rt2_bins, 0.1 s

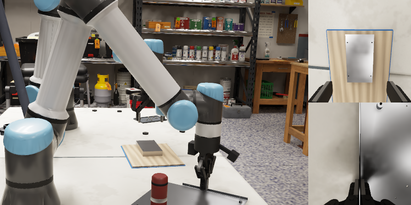R 548 -320 28, 0 0 -100, -57 -82 0, 1. L 426 39 135, 0 0 -100, 100 10 0, 83. Camera 232 -1391 485, 14 97 -19, 99 -13 4

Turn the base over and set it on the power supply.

0 128 127 133 133 126 128 255 126 137 127 128 128 133 126
